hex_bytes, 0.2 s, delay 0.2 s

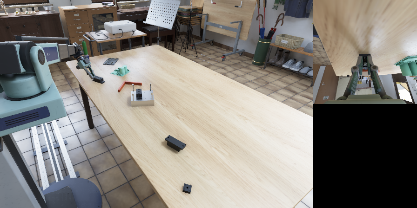R -463 640 1341, 53 79 -31, 51 0 86, 11. Base. Camera 1428, 0 55 84, 100 -1 0

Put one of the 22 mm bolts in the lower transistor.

7FA8017F7800800800BD6800800800
